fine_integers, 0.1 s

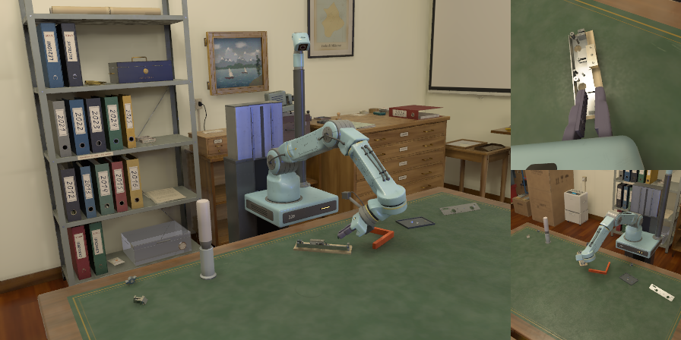R 602 -142 52, -57 -52 -63, -68 74 0, 12. Base. Camera 1629 -1066 608, -84 49 -24, 52 86 -4
60190,-14153,5231,8298,-21283,3903,1240,0,0,0

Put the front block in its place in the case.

60415,-14821,4521,8368,-21106,4055,803,1,2,0
